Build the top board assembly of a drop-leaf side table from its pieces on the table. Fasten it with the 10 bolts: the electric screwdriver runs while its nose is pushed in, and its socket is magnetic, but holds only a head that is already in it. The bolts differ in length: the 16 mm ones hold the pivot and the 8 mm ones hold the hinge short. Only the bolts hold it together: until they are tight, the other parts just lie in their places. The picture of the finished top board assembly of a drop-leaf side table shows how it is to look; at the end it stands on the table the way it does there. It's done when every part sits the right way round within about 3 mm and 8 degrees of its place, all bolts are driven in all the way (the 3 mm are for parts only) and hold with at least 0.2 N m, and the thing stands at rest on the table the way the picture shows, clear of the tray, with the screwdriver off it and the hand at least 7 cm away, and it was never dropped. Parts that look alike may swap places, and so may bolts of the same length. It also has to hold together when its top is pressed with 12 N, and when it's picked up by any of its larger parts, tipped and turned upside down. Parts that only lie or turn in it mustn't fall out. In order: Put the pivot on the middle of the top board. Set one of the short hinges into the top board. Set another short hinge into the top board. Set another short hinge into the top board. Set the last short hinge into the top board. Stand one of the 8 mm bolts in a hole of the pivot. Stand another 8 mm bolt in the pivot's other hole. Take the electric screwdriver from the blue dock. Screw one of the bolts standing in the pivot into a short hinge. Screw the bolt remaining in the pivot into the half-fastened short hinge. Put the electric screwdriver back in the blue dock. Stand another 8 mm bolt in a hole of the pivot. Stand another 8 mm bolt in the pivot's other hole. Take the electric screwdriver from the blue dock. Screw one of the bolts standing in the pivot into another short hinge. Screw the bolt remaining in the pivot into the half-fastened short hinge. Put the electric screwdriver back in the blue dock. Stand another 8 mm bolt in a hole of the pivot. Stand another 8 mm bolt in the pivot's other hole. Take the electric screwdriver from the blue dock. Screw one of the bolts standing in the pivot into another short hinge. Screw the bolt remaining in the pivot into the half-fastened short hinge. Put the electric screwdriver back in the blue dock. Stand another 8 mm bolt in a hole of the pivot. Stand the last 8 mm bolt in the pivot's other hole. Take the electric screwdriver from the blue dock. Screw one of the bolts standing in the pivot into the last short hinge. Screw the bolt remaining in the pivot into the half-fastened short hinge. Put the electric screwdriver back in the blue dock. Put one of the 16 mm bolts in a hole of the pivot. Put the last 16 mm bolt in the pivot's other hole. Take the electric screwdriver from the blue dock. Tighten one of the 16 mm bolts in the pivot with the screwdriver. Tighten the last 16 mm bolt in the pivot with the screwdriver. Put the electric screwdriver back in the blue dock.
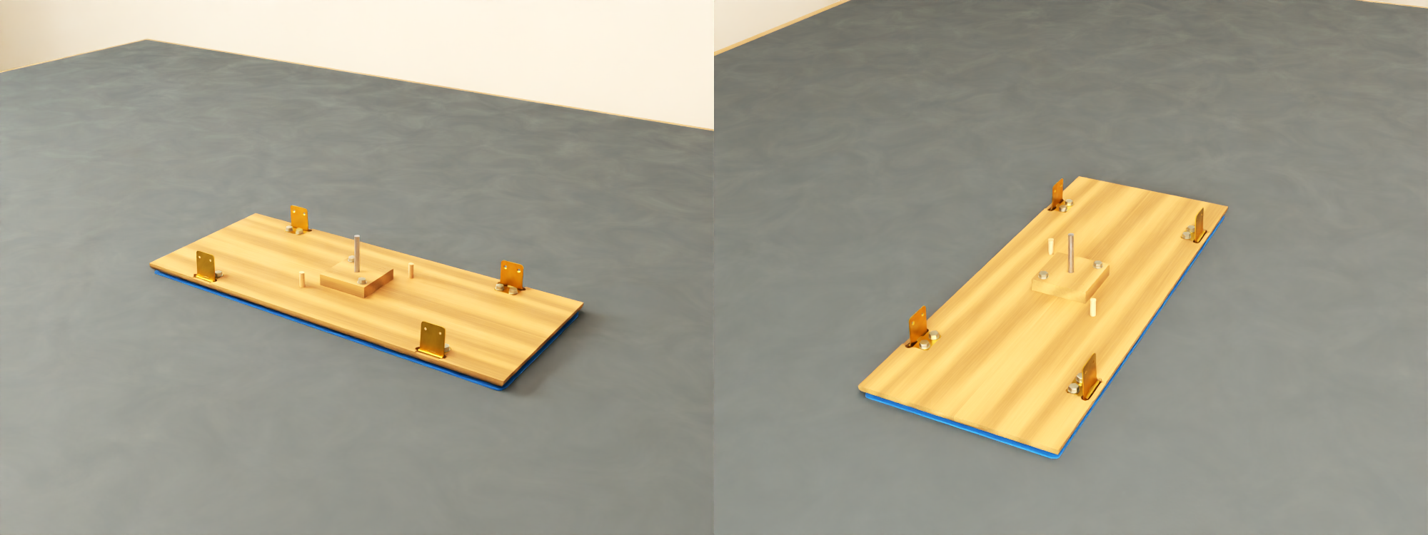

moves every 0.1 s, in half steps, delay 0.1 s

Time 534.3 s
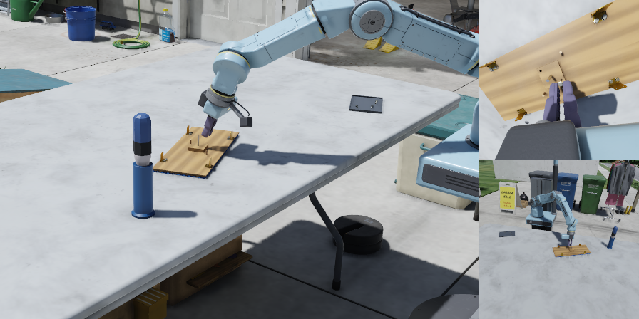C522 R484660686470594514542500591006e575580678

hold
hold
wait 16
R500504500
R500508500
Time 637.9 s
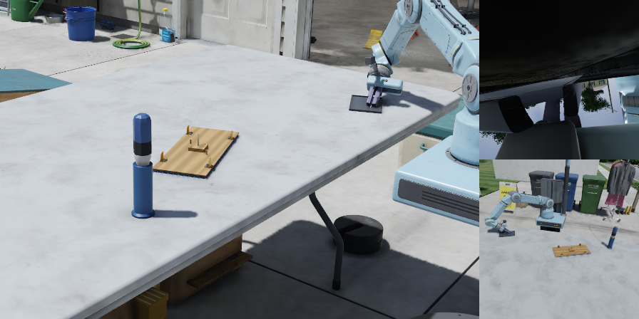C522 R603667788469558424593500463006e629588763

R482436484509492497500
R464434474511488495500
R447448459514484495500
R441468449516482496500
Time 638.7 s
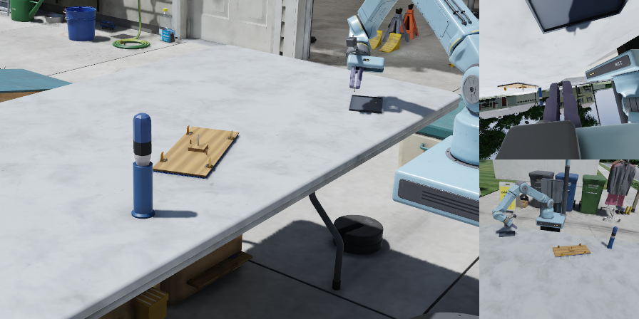C522 R585650772486573433598501481006e613562746

R432498446524478499500
R434496450523478501500
R431498450524476502500
R428502447525476504500
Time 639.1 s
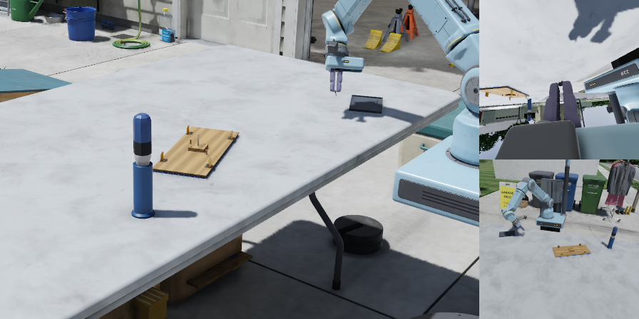C522 R570650760497584445600503498006e602554733

R431500444527474505500
R435500446527474505500
R434500444527474508500
R429502443525474509500
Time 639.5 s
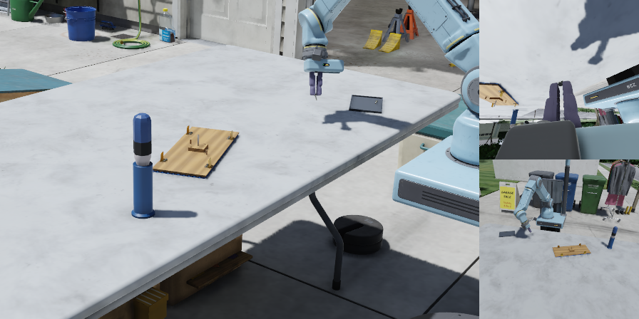C522 R555650748503593463598505518006e594549720

R434502444525474509500
R436500444525474512500
R438498443524472513500
R438498440524472513500
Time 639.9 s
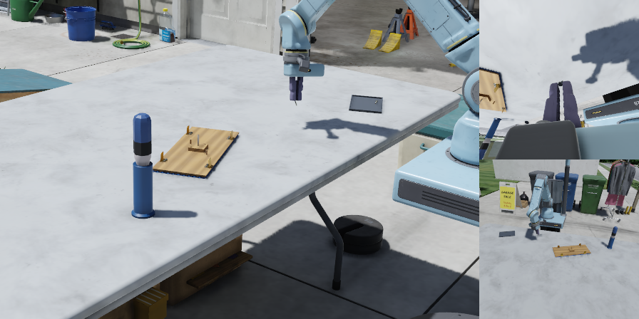C522 R541650735501598481592507539006e588546707

R435502440522474515500
R434502442522474518500
R432502443521474519500
R431498439519474518500
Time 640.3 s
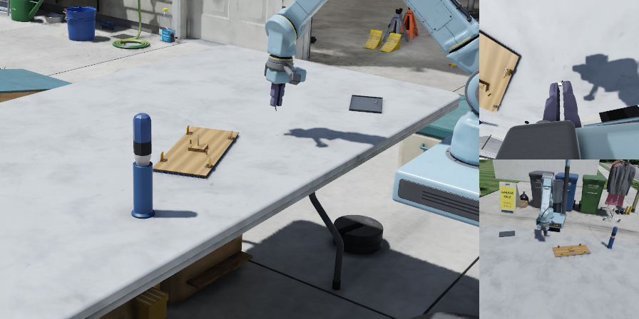C522 R525650720489599499579509561006e583544693

R428498439518474519500
R424500440518474519500
R425500441515476519500
R424500437512476519500
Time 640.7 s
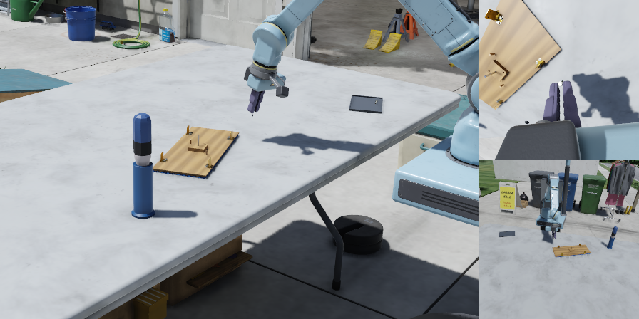C522 R509650707475596509564510576006e578546682

R431502439511478517500
R434502442511482517500
R436506447508484514500
R445510456507486513500
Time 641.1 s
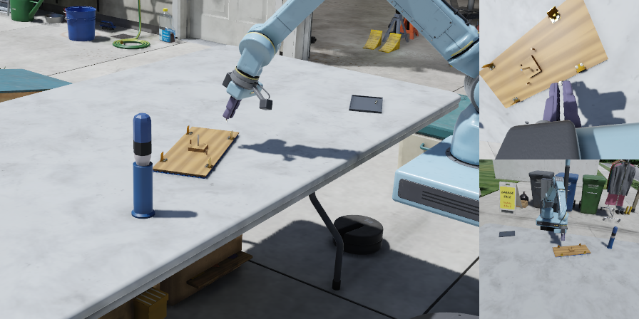C522 R495650695463592511551511585006e574549676

R458520471504488510500
R471530478504492507500
R485534490503496506500
R495528494501498504500
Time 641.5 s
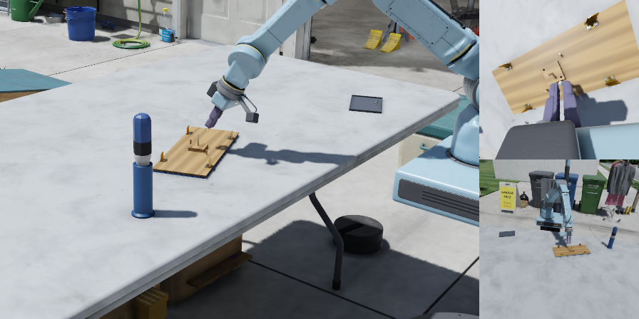C522 R485656687454588511542511590006e568556671

R500516500
R500506500500498500500
hold
hold
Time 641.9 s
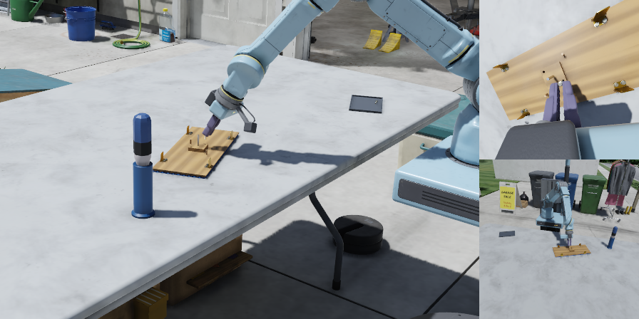C522 R485659686453588511541511590006e567557671

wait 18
R500504500
R500508500
R499510499
R499508499
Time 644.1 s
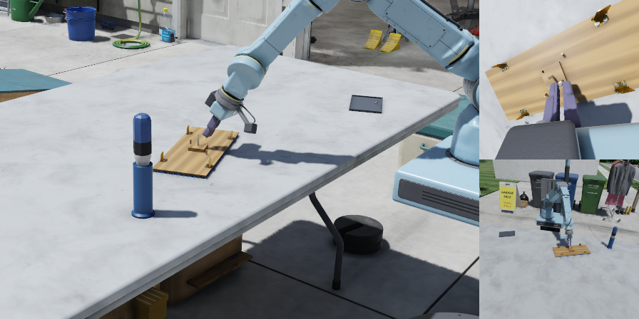C522 R485660686453588511541511591006e566558672

R500508500
R500508500
R500508500
R499508499
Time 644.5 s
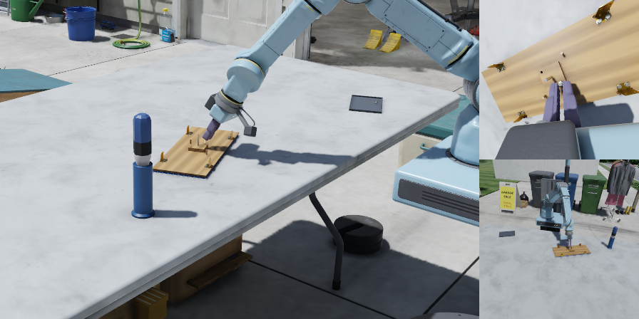C522 R485662686453588511541511591006e565559672

R500508500
R500498500
hold
hold
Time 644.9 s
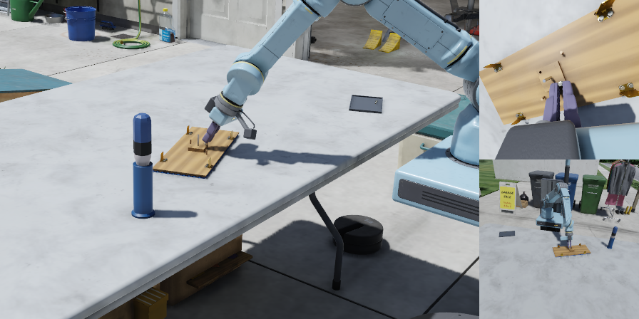C522 R485662686453588510541511591006e565560672

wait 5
R499500501
R499502501
hold
R499502499
hold
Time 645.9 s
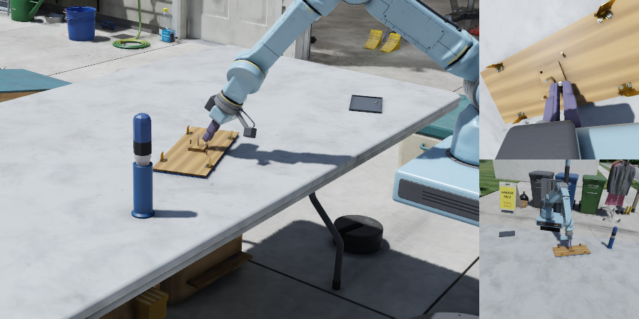C522 R485662686453588511541511591006e565559671

R500502497
R501502499
R503502500
hold
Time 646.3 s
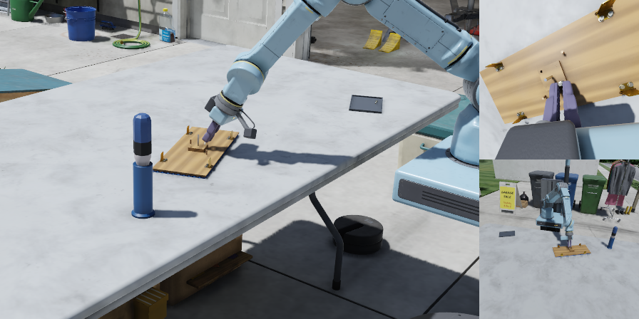C522 R485662686453588511541511591006e565559671

R501500501
R500502503
R498502504
R497502503
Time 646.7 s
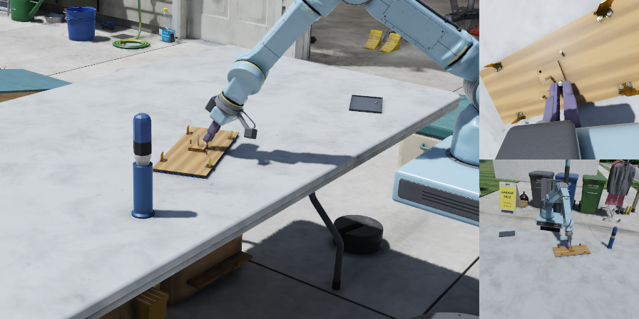C522 R485663686453588510541511591006e565560672

R496502501
R497502500
R500502500
hold
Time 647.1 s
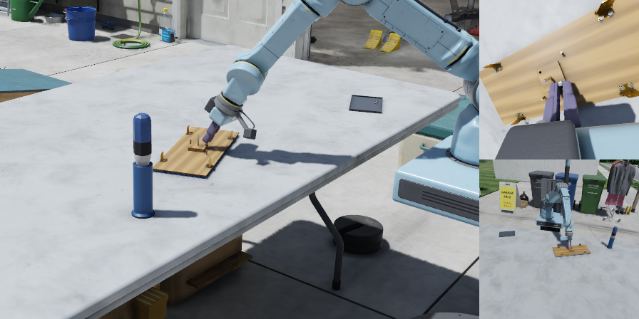C522 R485663686453588510541511591006e565560672

hold
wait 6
R500504500
R501508499
R500510497
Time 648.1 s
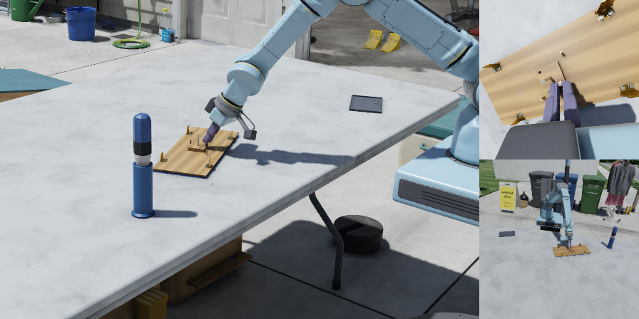C522 R485664686453588511541511591006e565560672

R500510497
R501510499
R500500500
hold
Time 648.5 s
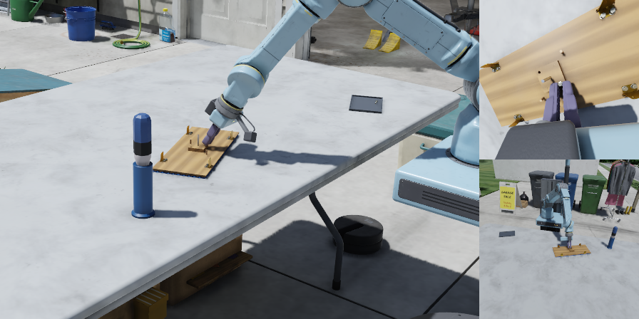C522 R485664686453587511541511591006e564561671

hold
hold
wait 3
R500500500500500500514
R500500500500500500505
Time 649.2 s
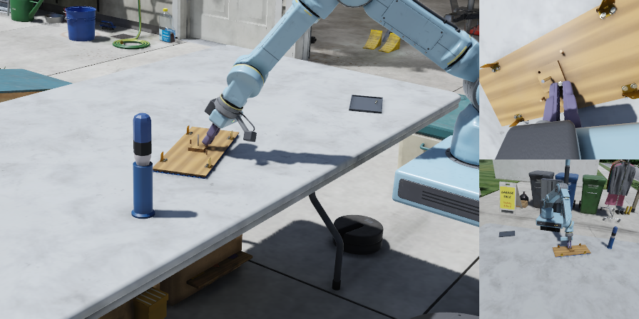C522 R485664686453588511541511591010e564561671

hold
hold
R499498499
R499496499
